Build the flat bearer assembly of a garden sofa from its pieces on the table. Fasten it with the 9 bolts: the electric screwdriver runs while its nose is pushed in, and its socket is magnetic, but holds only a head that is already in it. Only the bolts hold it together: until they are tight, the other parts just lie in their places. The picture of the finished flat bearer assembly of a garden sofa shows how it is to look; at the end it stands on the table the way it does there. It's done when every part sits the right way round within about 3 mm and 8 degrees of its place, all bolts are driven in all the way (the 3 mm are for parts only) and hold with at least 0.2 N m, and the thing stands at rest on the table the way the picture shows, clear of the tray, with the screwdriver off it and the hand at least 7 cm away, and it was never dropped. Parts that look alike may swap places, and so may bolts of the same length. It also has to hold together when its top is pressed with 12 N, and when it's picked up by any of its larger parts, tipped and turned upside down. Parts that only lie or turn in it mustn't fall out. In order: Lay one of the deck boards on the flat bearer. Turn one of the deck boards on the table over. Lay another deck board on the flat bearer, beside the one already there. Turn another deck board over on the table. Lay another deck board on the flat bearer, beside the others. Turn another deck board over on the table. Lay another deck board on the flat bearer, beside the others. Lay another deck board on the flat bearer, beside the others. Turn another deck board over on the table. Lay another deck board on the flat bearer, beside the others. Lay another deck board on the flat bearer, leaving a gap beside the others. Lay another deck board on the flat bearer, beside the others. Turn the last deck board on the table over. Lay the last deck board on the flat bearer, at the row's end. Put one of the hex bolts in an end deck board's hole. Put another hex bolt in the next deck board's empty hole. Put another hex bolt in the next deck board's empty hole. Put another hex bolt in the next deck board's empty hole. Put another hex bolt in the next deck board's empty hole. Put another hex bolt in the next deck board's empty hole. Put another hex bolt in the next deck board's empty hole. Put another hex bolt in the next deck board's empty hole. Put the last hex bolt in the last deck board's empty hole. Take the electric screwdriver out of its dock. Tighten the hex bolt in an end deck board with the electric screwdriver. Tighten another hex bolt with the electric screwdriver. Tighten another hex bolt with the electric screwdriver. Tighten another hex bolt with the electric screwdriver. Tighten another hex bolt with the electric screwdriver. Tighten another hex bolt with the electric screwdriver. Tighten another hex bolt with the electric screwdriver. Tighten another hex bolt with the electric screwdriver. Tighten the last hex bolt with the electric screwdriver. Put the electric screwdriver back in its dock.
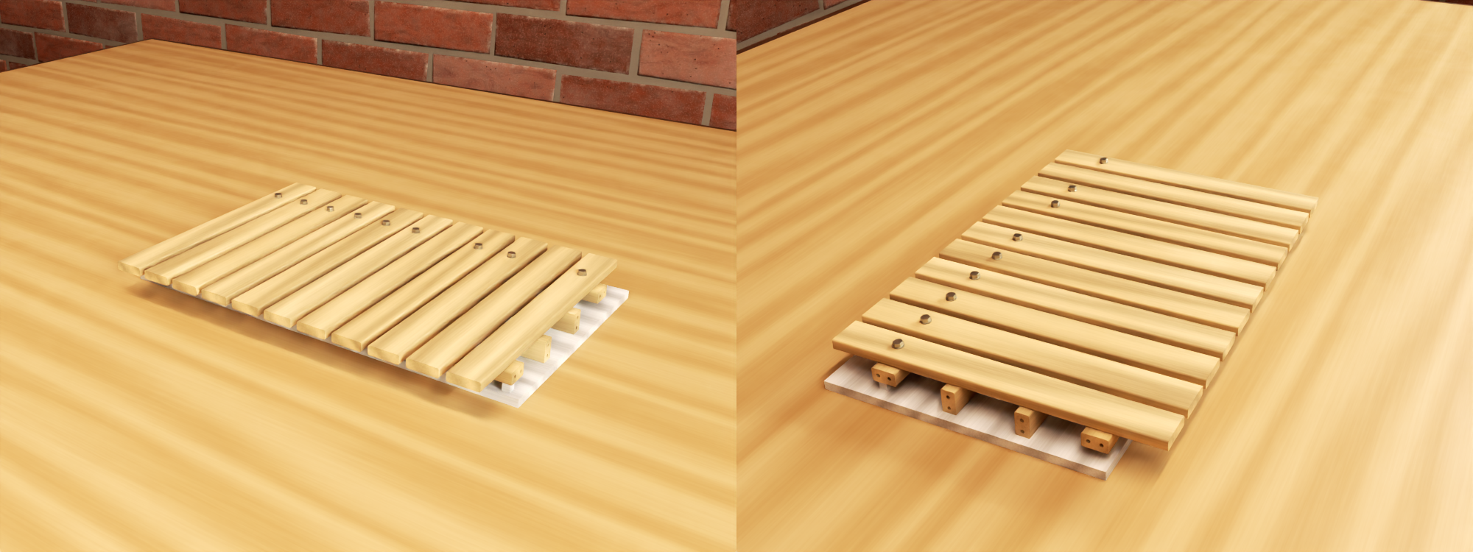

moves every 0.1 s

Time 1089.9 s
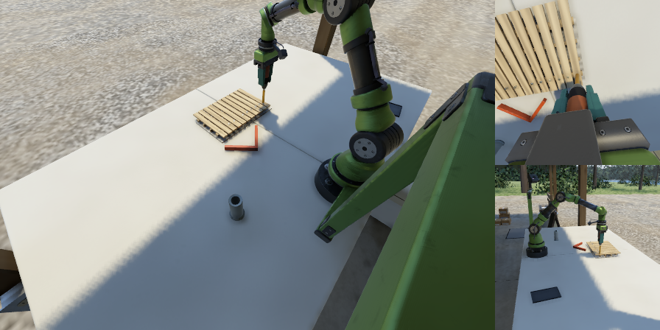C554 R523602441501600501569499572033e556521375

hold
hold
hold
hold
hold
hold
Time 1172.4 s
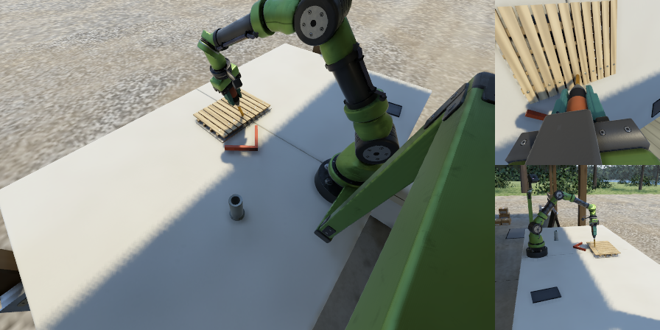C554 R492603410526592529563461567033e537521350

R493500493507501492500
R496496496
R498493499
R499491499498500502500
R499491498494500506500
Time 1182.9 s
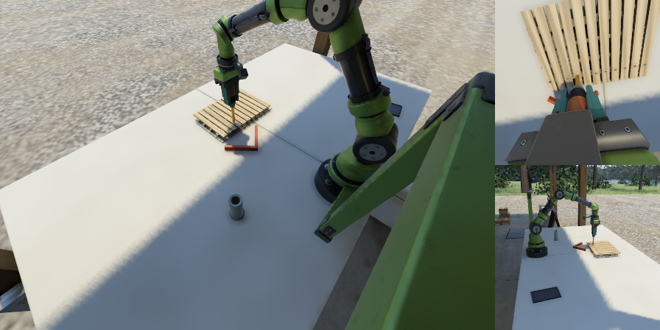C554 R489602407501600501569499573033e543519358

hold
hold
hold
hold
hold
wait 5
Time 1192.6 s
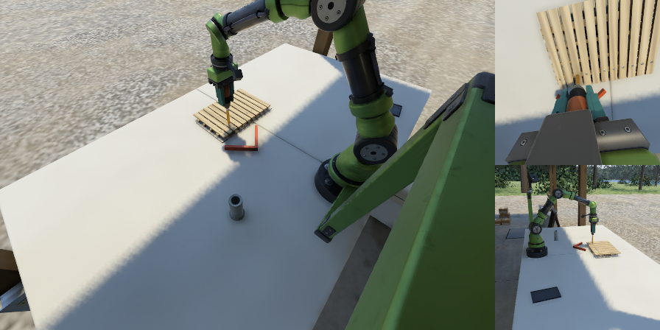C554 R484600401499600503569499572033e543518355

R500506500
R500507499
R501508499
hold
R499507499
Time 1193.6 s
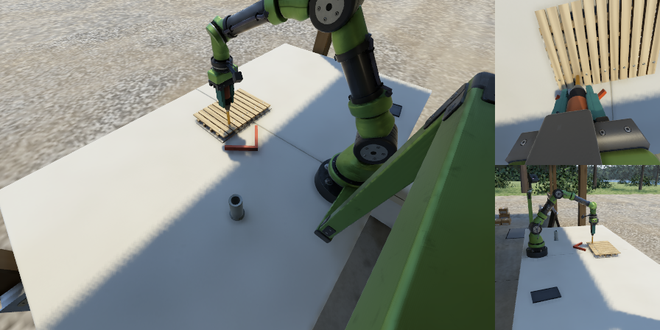C554 R484601401499600503569499572033e543518355

hold
hold
hold
R500505500
hold
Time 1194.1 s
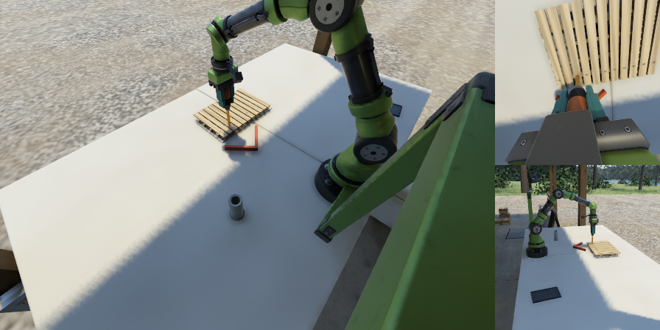C554 R484601401499600503569499572033e543518355

hold
hold
R500505500
hold
R500505500
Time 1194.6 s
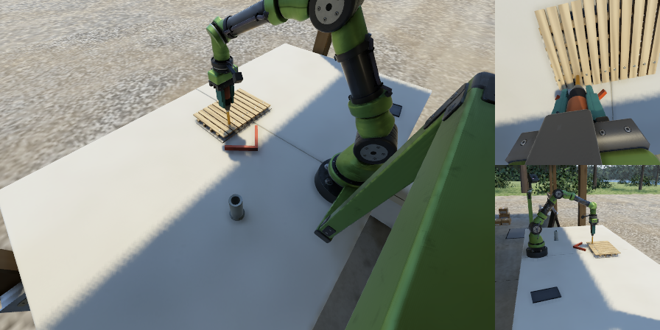C554 R484601401499600503569499572033e543518355

R500506500
hold
hold
hold
hold
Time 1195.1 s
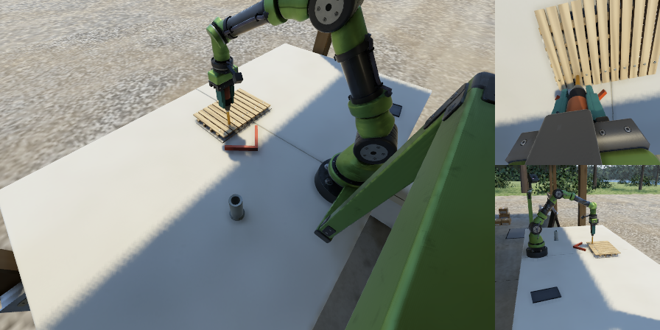C554 R484602401499600503569499572033e543518355

hold
hold
R500505500
hold
R500506500
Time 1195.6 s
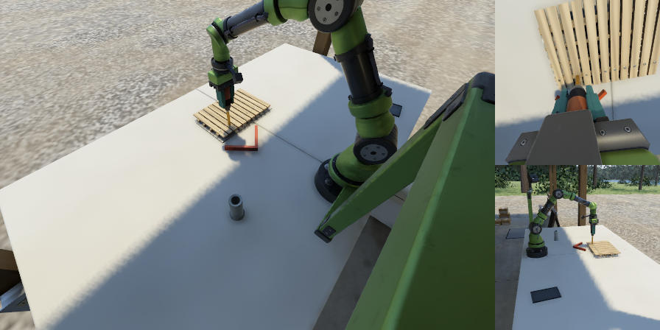C554 R484602401499600503569499572033e543518355

hold
hold
hold
hold
R500506500
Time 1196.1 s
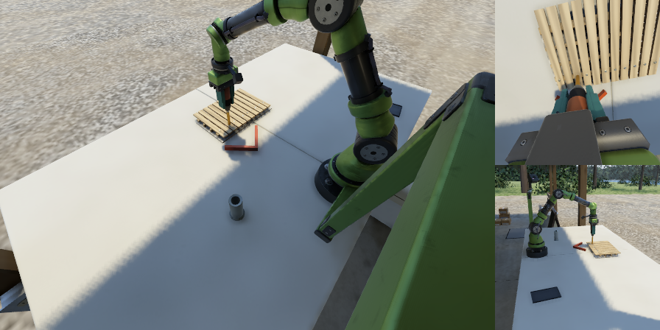C554 R484602401499600503569499572033e543518355

hold
hold
R500506500
hold
R500506500
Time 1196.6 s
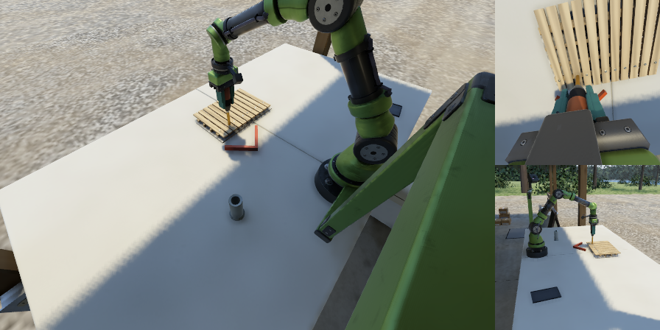C554 R484602401499600503569499572033e543518355

hold
R500506500
hold
R500506500
hold
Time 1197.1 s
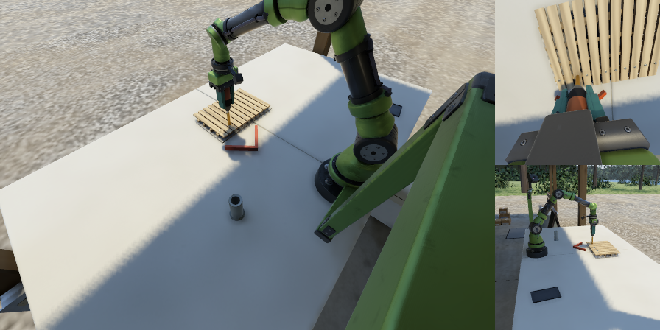C554 R485602401499600503569499573033e543518355

hold
hold
hold
hold
hold
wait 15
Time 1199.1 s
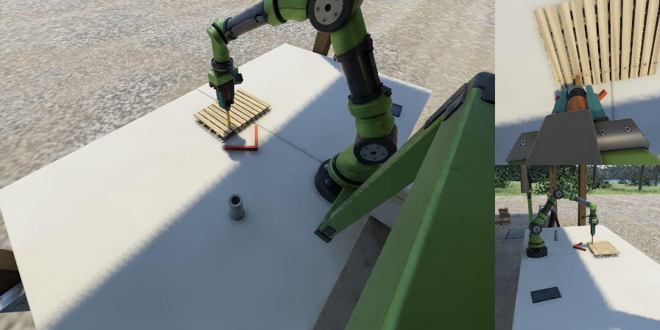C554 R485602401499600503569499572033e543518355

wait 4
R500504500
R499502499501500500500
R498500498503500498500
R496500495506500495500
R493502491509500492500
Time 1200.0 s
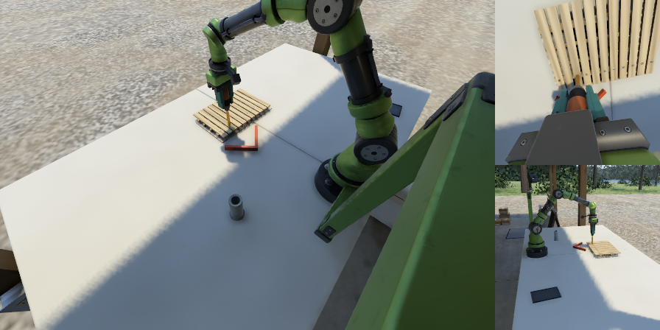C554 R484601400503600507569493572033e541519353

R491504489512500489500
R489505488513500488500
R489505489512500488500
R489506490512500489500
R491504492510500491500
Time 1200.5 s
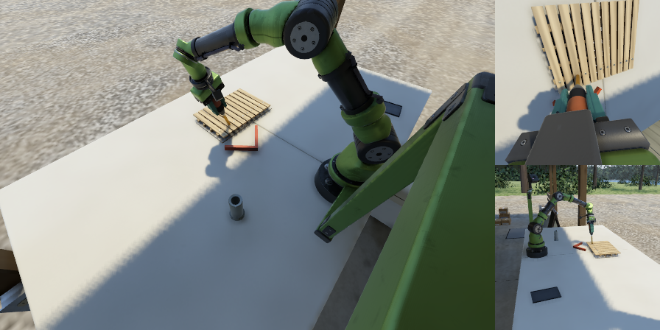C554 R478603394524592530564462567033e530526344

R494501495506500494500
R497496498
R499492500500499501500
R499491500496499504500
R499492499492500507500
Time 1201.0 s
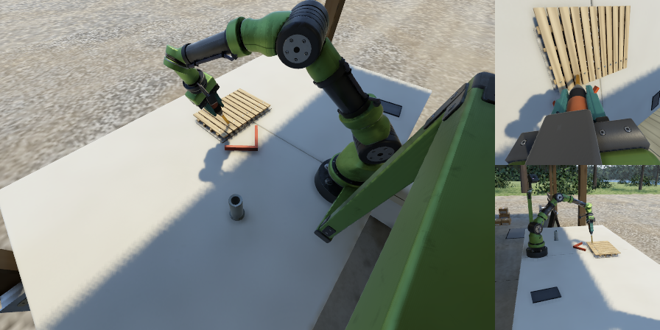C554 R477602393527590534562456565033e529527342

R498492498489501510500
R498493497488500512500
R498494497487500513500
R498493497487500513500
R498494498489500511500
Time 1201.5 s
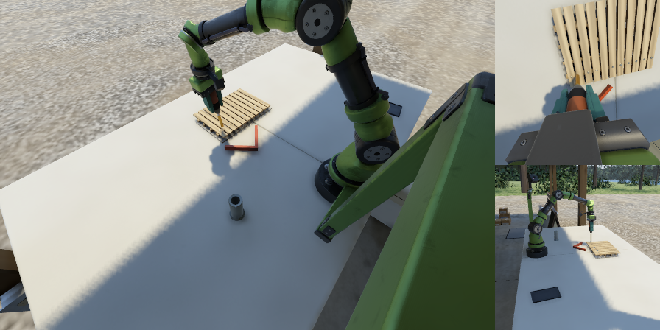C554 R476598392506599511569488572033e537520349

R498497499492500508500
R499500500495500505500
R500502500
R500502500
hold
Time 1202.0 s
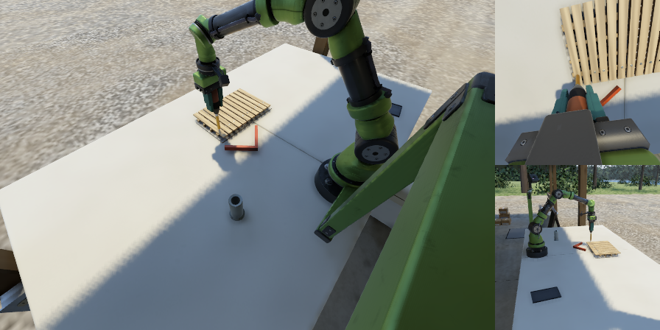C554 R475598391498600503569499572033e540519351

hold
hold
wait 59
R500501499
R500502499
R500502499
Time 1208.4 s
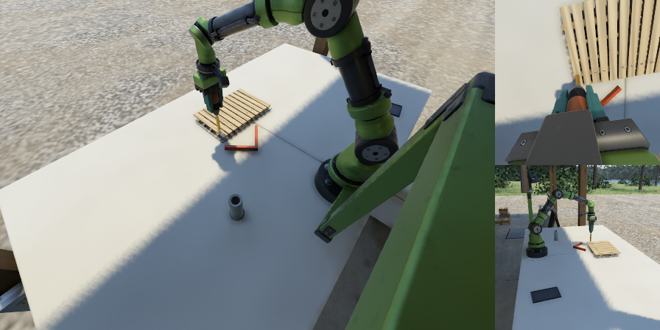C554 R475599391498600503569499572033e540519351

R500502500
R500503500
R500504500
R500506500
R500507500
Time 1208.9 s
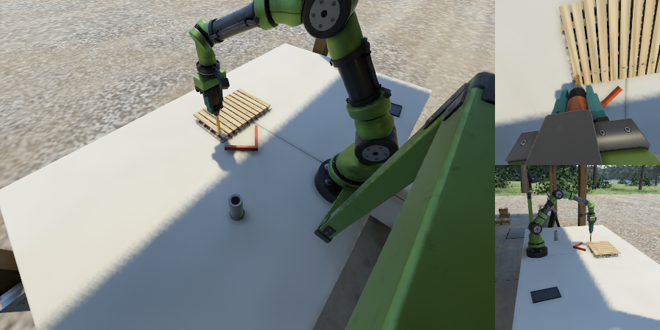C554 R475600391498600503569499572033e539519351

R500507500
R500507500
hold
R500506500
hold
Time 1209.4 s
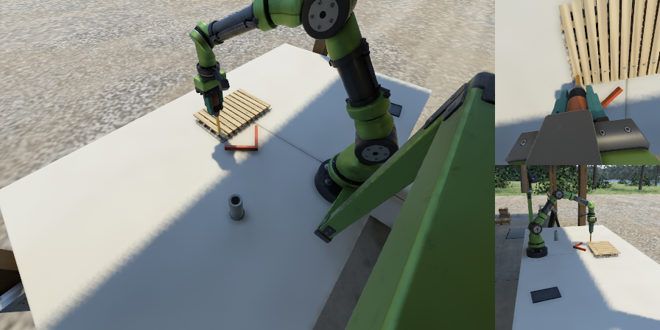C554 R475601391498600503569499572033e539520351

hold
hold
hold
hold
hold
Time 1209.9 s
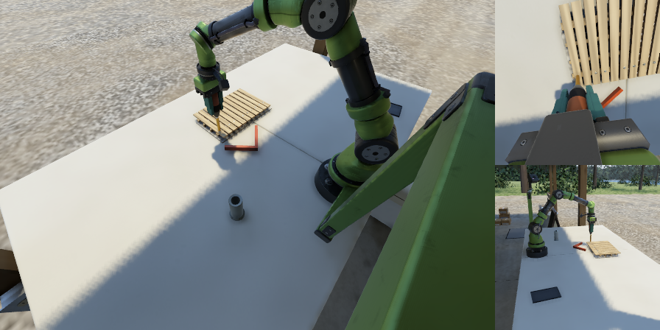C554 R475601391498600503569499572033e539520351

R500505499
hold
hold
R500505500
hold
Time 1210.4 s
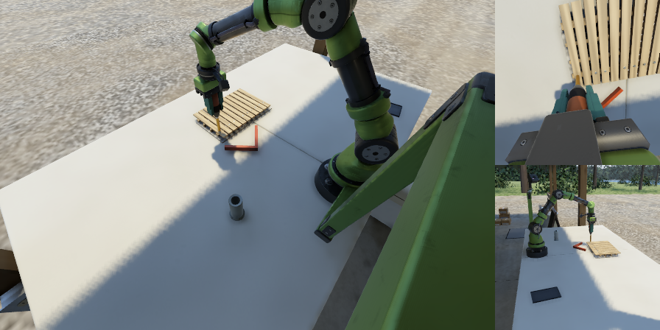C554 R475602391498600503569499572033e539520351

hold
R500505500
hold
hold
hold
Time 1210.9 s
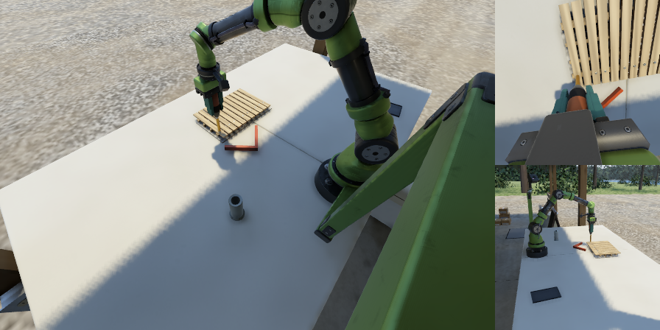C554 R475602391498600503569499572033e539520351

R500505500
hold
R500505500
hold
R500506500
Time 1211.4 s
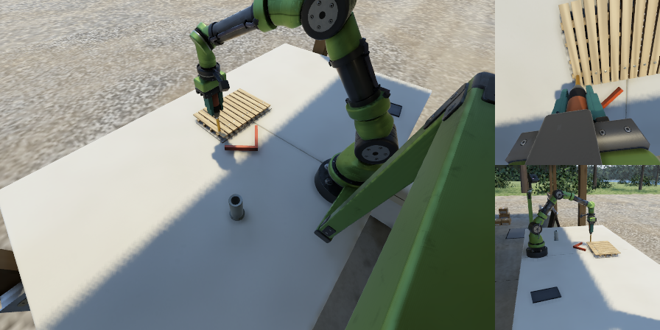C554 R475602391498600503569499572033e539520351

hold
hold
hold
hold
R500506500
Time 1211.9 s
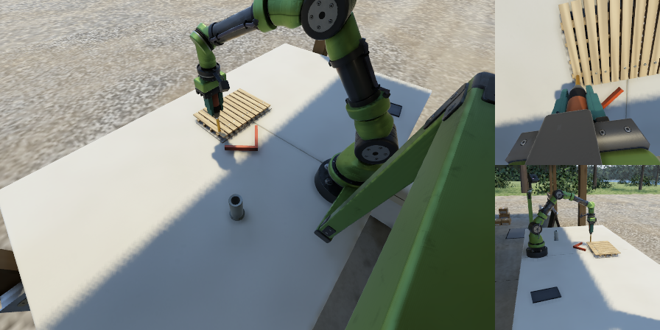C554 R475602391498600503569499572033e539520351

hold
hold
hold
hold
hold
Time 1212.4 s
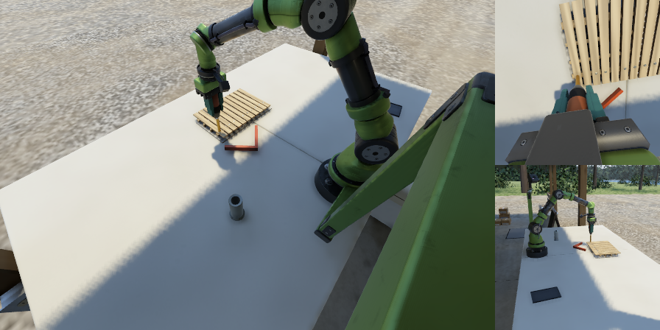C554 R475602391498600503568499573033e539520351

R500506500
hold
hold
R500507499
hold
hold
